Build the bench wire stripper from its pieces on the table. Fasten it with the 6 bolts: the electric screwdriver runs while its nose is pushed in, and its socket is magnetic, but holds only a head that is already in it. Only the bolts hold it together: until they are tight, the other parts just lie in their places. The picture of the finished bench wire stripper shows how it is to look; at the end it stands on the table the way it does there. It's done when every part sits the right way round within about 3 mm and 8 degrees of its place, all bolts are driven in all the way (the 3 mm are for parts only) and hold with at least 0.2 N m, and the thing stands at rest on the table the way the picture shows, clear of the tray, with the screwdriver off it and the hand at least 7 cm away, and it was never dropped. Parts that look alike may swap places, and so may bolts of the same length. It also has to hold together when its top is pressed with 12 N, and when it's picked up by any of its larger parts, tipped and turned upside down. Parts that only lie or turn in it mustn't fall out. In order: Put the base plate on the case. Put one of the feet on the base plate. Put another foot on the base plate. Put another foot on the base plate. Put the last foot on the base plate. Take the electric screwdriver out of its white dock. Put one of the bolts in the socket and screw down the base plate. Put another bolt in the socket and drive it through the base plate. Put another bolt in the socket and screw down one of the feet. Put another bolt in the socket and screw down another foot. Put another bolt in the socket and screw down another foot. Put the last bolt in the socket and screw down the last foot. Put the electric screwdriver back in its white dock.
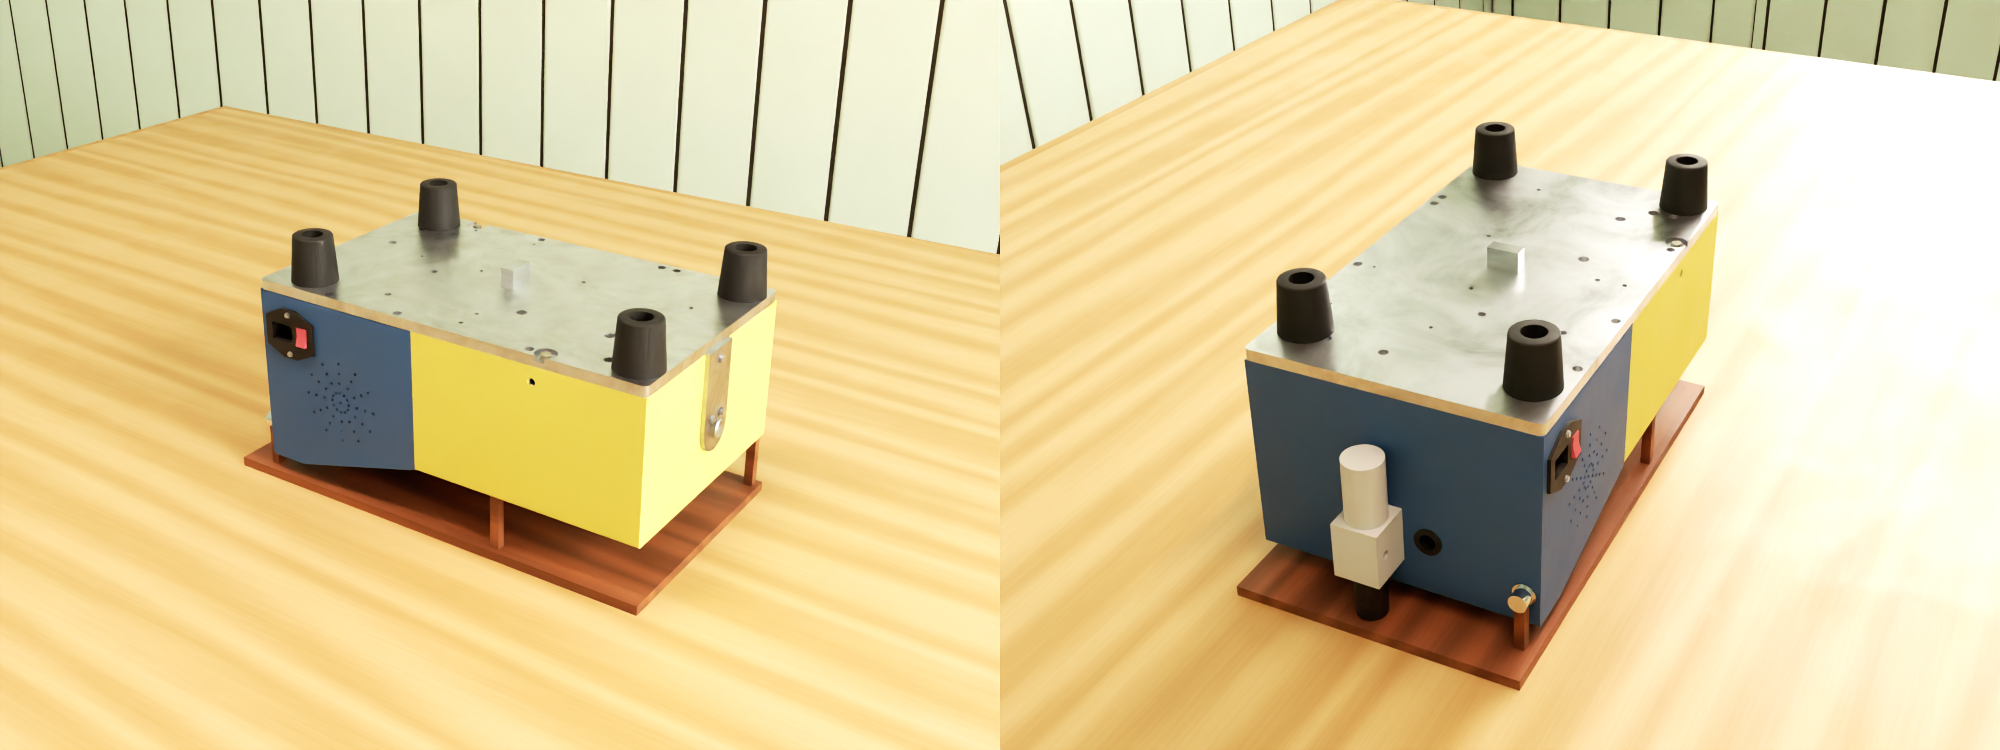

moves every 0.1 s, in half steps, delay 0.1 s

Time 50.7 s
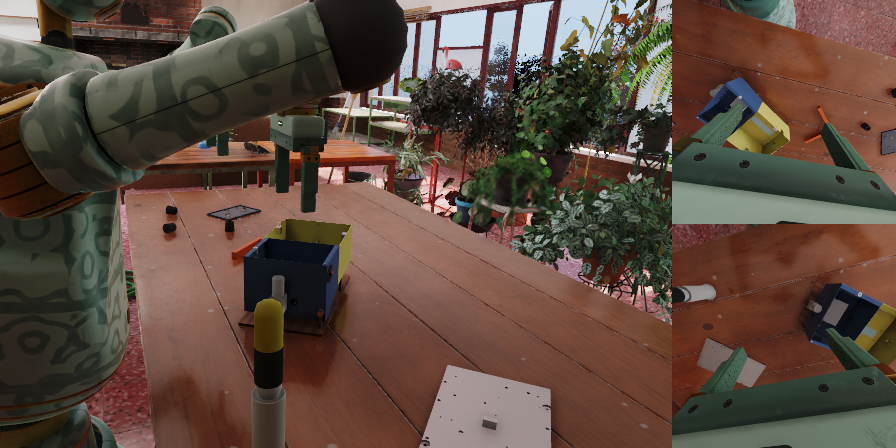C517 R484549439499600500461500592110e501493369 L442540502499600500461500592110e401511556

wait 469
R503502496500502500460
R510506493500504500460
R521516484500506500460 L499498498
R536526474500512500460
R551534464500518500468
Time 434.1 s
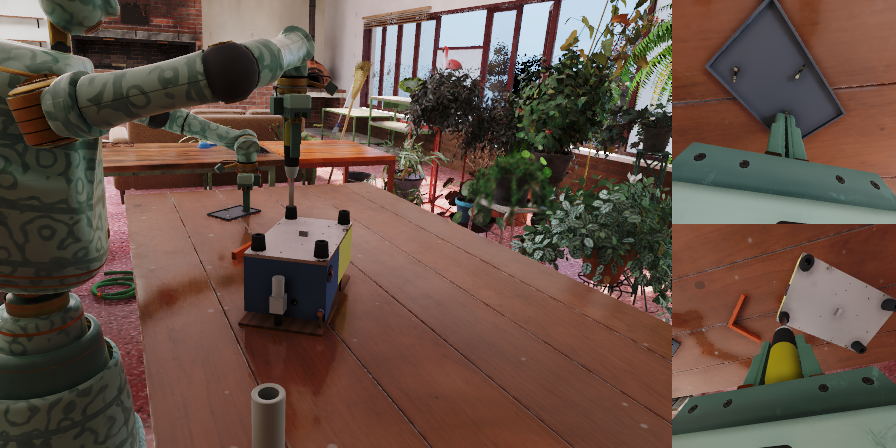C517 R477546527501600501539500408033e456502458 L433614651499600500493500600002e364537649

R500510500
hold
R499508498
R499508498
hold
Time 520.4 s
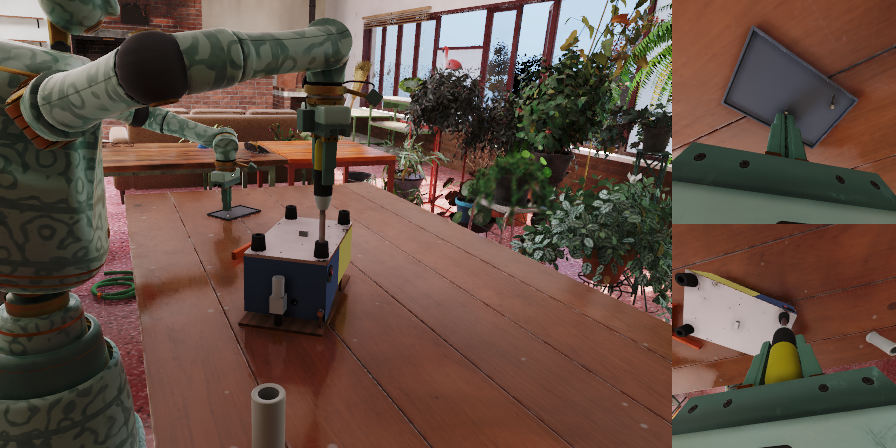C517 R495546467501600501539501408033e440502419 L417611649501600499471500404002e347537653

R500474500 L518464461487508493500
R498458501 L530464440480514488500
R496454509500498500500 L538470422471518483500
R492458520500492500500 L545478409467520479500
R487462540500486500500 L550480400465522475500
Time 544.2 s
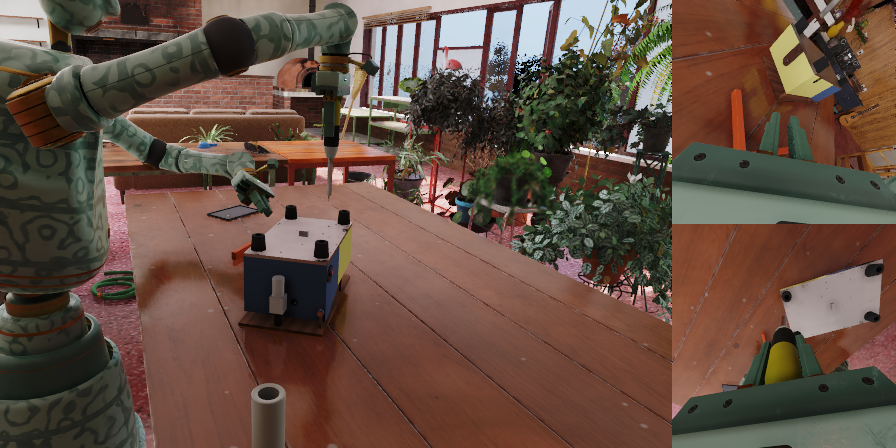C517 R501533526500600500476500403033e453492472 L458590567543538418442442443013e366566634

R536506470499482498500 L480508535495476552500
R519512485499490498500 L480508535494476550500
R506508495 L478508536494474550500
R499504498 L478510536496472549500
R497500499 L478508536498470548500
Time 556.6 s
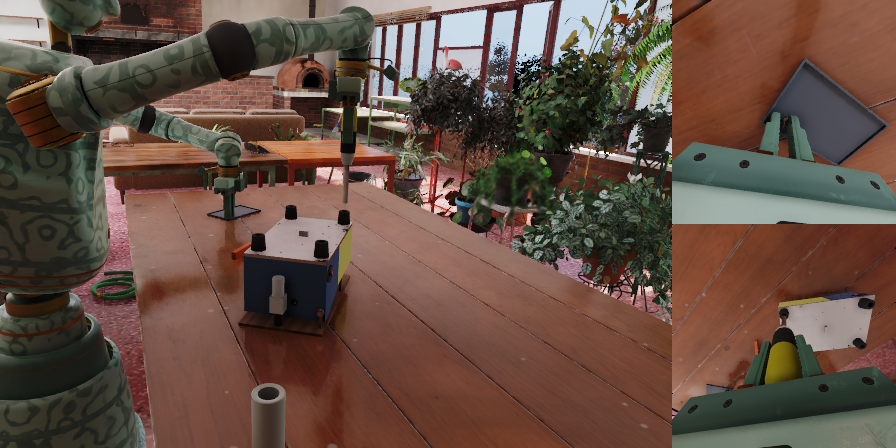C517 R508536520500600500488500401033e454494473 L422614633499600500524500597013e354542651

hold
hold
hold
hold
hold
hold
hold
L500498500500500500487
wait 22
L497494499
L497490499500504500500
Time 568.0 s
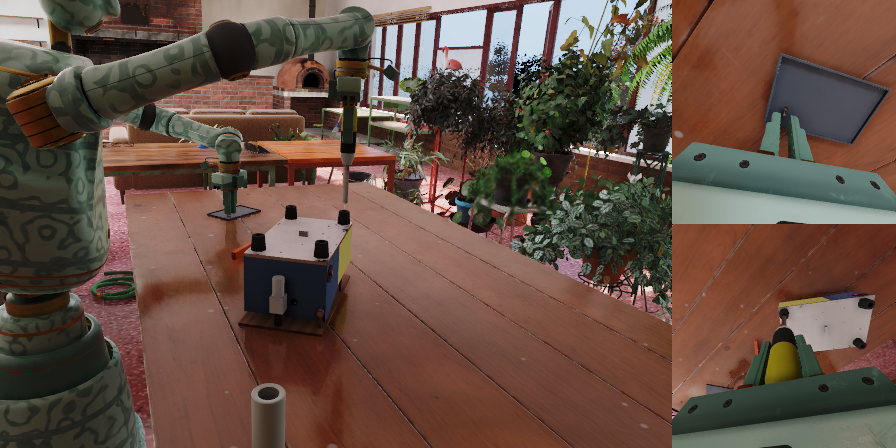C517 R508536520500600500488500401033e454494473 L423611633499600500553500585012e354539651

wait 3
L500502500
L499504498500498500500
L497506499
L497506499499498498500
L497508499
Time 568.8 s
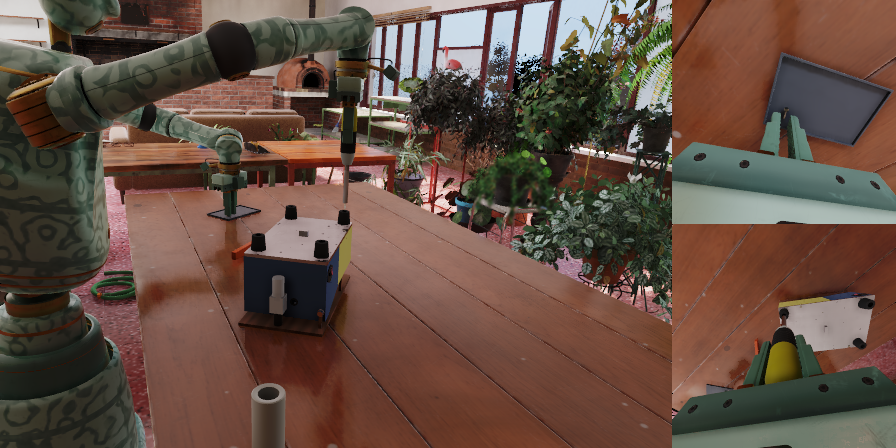C517 R508536520500600500488500401033e454494473 L423612633499600500552500585012e354540651

L500508500
L500508500
L500508500
L498506501
L497498499
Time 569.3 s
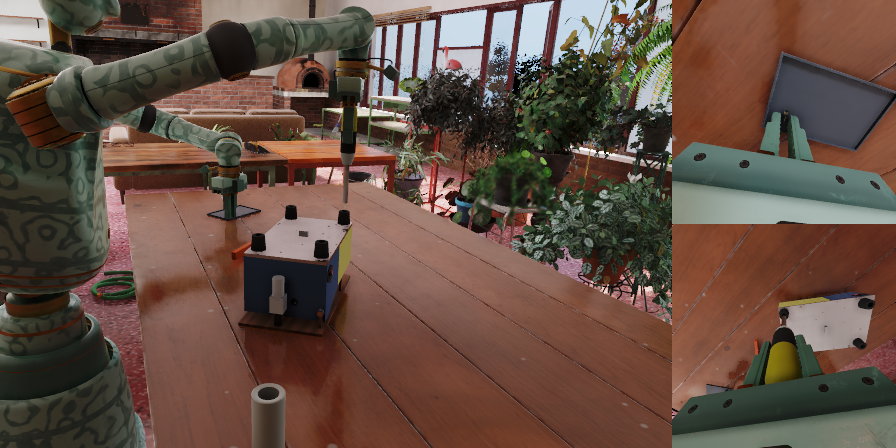C517 R508536520500600500488500401033e454494473 L423614633500600499551500586012e354541651

hold
L500498500
hold
hold
hold
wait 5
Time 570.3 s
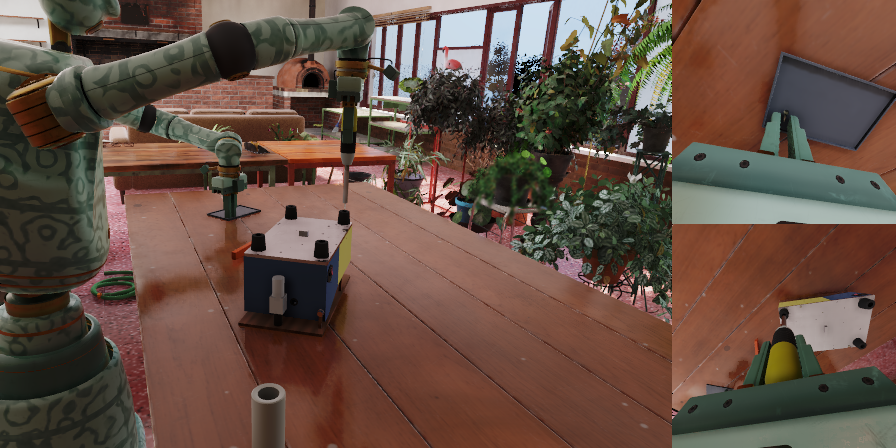C517 R508536520500600500488500401033e454494473 L423614633500600499551500586012e354541651

hold
hold
L497498499500500500488
hold
hold
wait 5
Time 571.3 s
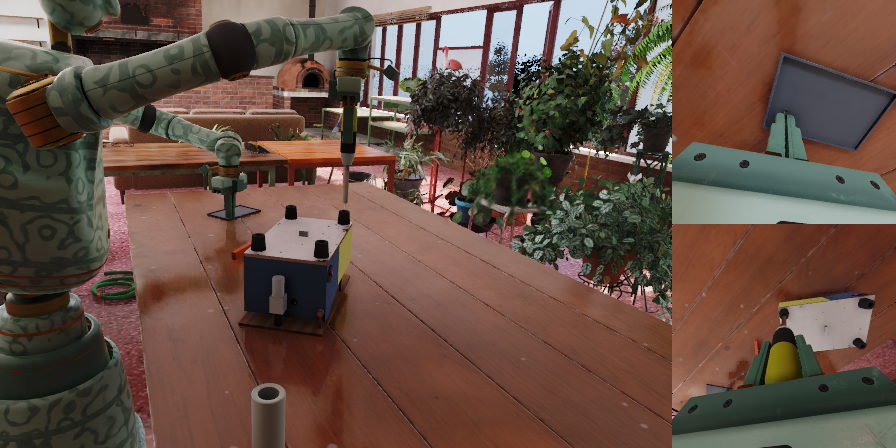C517 R508536520500600500488500401033e454494473 L423614633500600499551500586002e354541651

hold
hold
hold
hold
hold
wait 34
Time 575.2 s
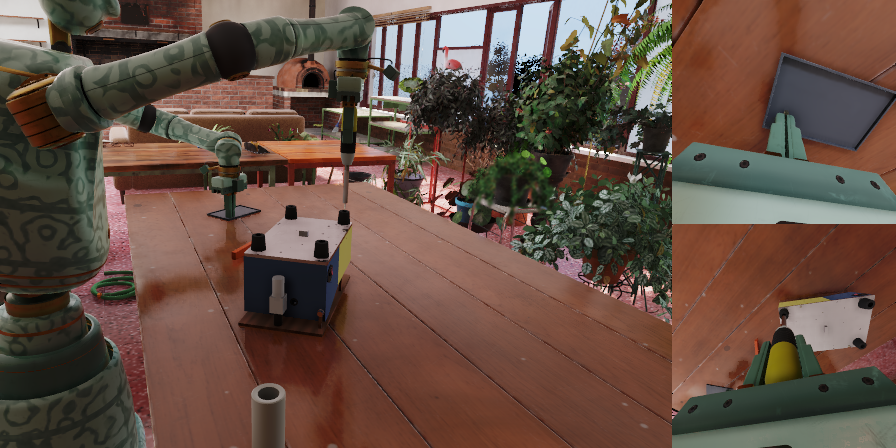C517 R508536520500600500488500401033e454494473 L423614633500600499551500586002e354541651

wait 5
R497502499
R497506499
R497508499
R497506499
R497506499
R498506501
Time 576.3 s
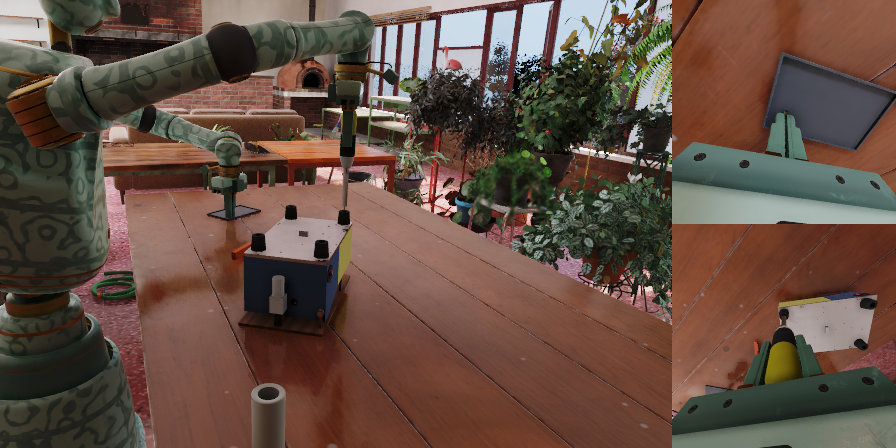C517 R507538520500600500488500401033e454495472 L423614633500600499551500586002e354541651

R498508501
R497508499
R499506498
R499502498
R497502499
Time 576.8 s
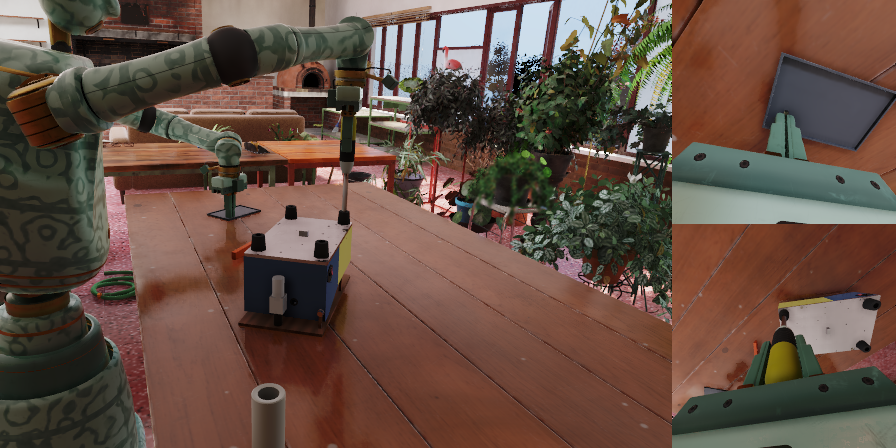C517 R507541520500600500488500401033e455496471 L423614633500600499551500586002e354541651

R497502499
R497502499
R500502500
hold
R497500499
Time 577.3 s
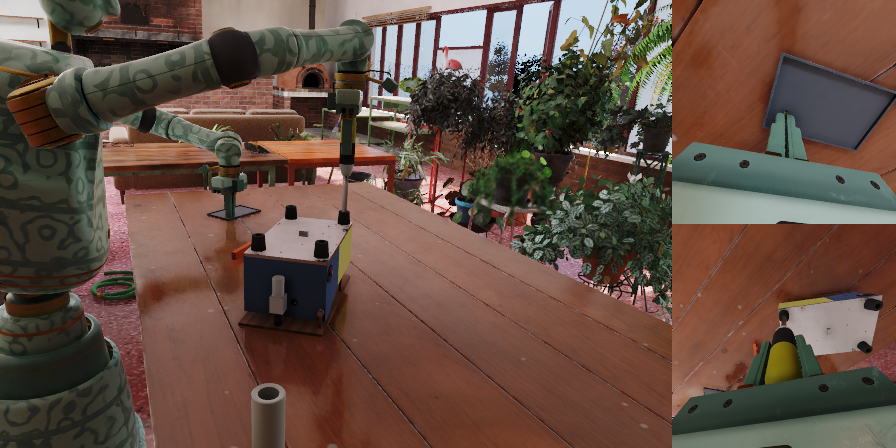C517 R507542520500600500488500401033e455497471 L423614633500600499551500586002e354541651

R497500499
R499502498
R500504500
R500504500
R499502498
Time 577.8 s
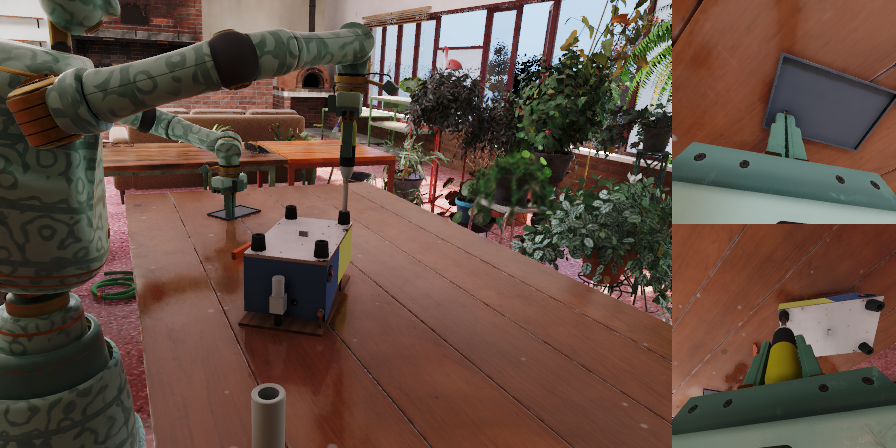C517 R508544520500600500488500401033e456498470 L423614633500600499551500586002e354541651

R499502498
hold
R497500499
R498496501
hold
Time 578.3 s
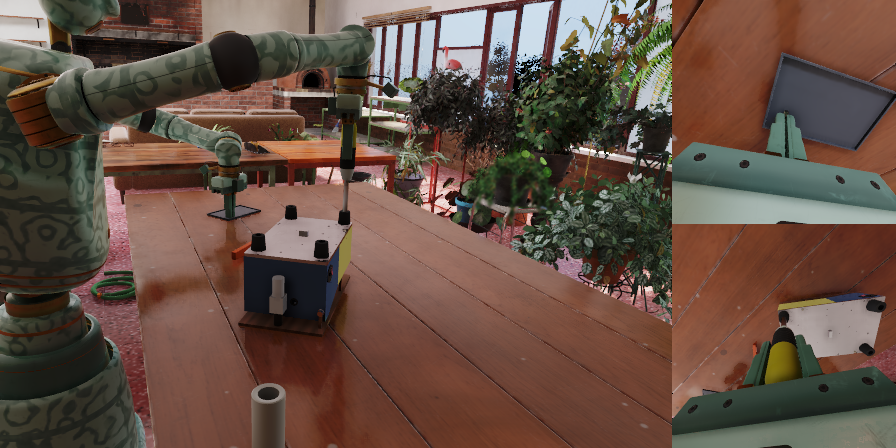C517 R508544520500600500488500401033e456498470 L423614633500600499551500586002e354541651

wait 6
R499498498
R499500498
hold
hold
hold
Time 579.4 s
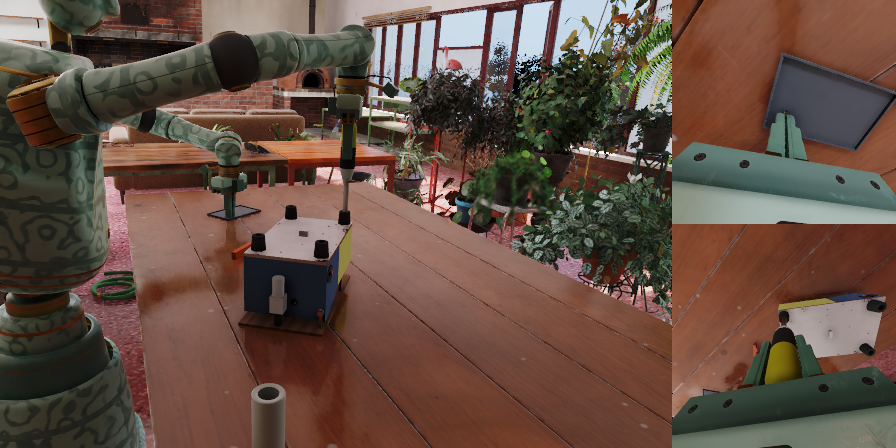C517 R508544520500600500488500401033e456498470 L422614633500600499551500586002e354541651

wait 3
R497498499
R496498502
R496496500
R495496498
hold
R498496496
R498498496
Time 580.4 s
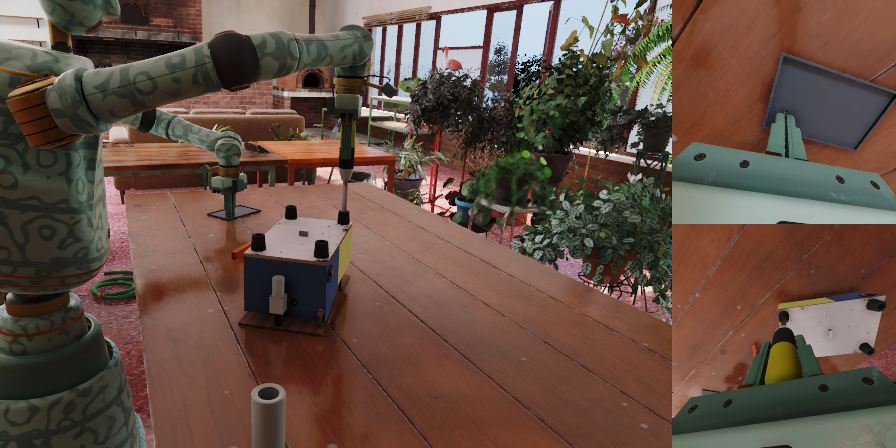C517 R507544520500600500488500401033e456498469 L423614633500600499551500586002e354541651

R501498497
hold
R501498502
R499498503
R497498504
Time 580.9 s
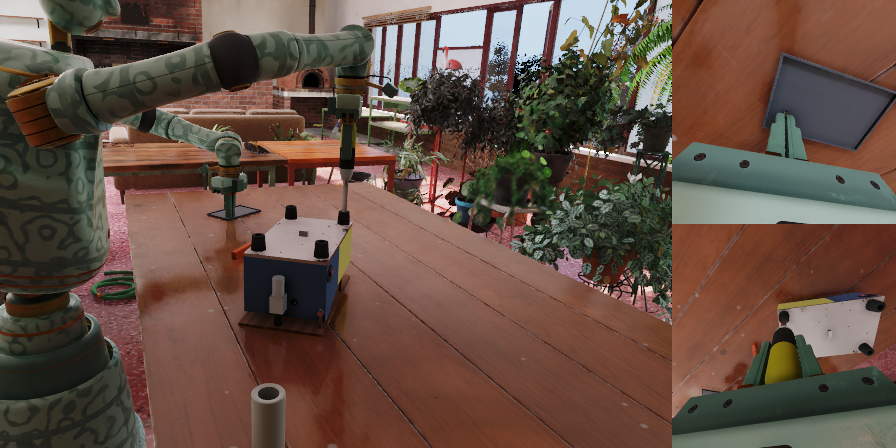C517 R507544520500600500488500401033e456498470 L423614633500600499551500586002e354541651

R496498502
R496498500
R496498497
hold
R498498496
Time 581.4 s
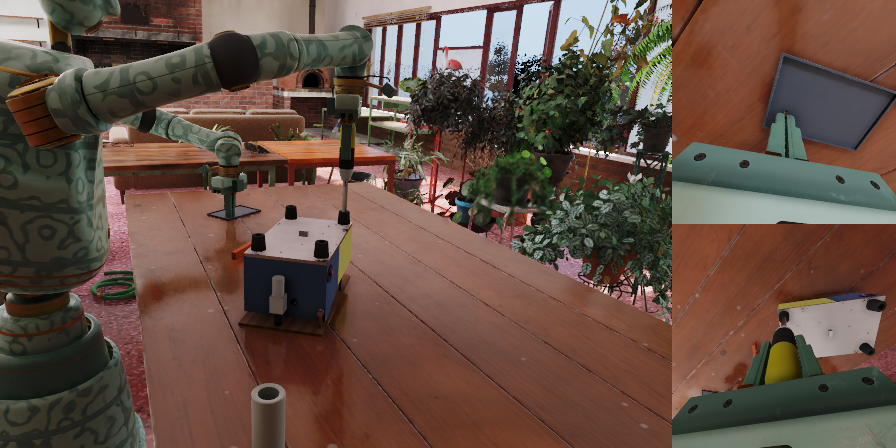C517 R507545520501600500488500401033e456498469 L423614633500600499551500586002e354541651

R501498497
R502498499
R501498502
hold
R498498501
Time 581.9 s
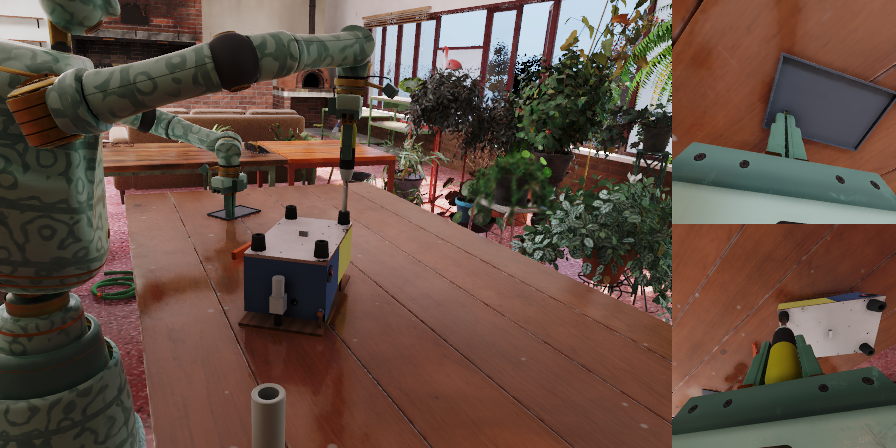C517 R507545520500600500488500401033e456498470 L423614633500600499551500586002e354541651

hold
hold
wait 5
R497502499
R497506499
R499508498
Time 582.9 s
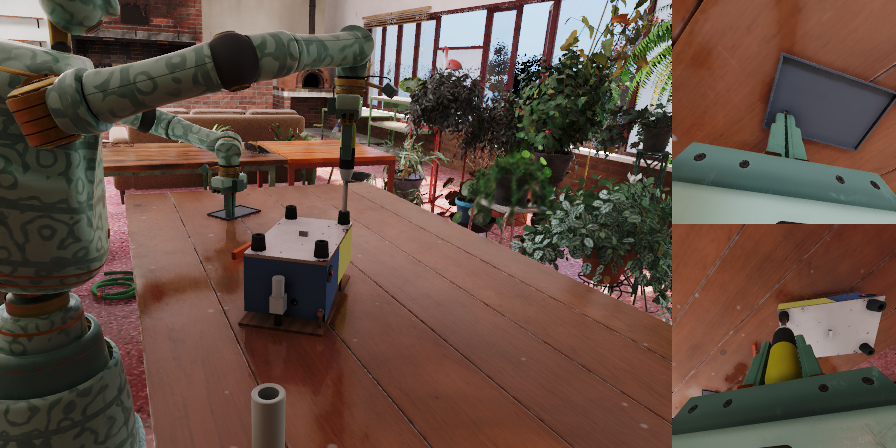C517 R507545520500600500488500401033e456498469 L422614633500600499551500586002e354541651

hold
R500508500
hold
R500508500
R500508500
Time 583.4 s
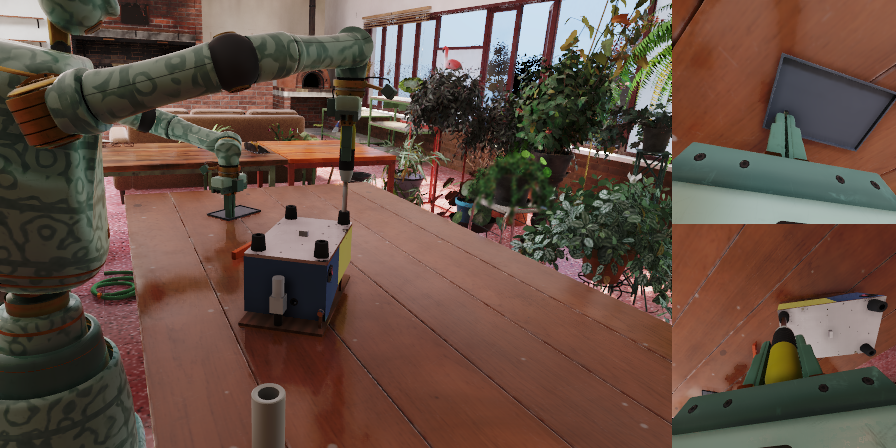C517 R507545520500600500488500401033e456499470 L422614633500600499551500586002e354541651

R500510500
hold
hold
hold
R500508500
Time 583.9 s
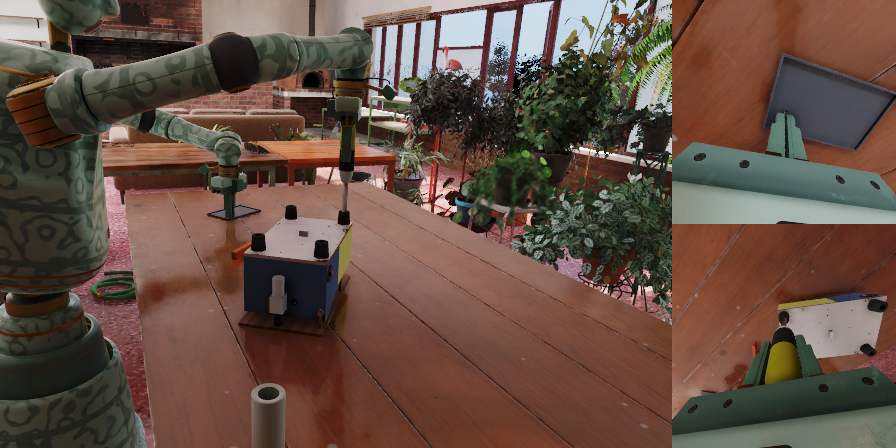C517 R507546520500600500488500401033e456499470 L422614633500600499551500586002e354541651

R500510500
hold
hold
hold
R499510498
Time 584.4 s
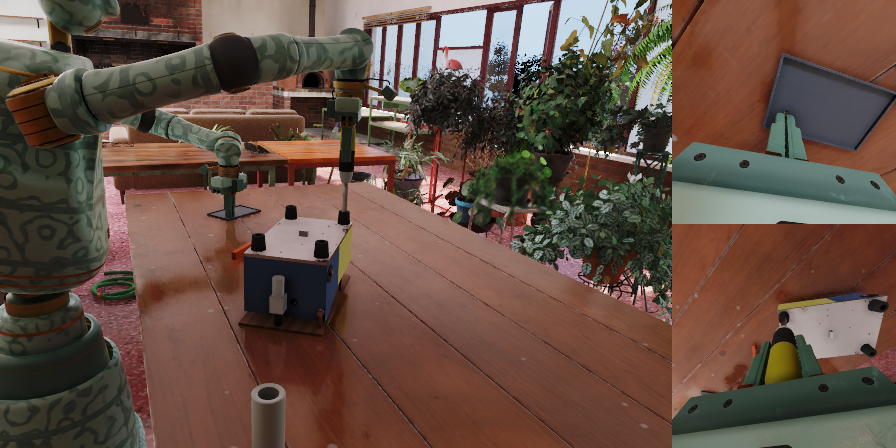C517 R507546520500600500488500401033e456499470 L422614633500600499551500586002e354541651

hold
hold
hold
hold
R500510500
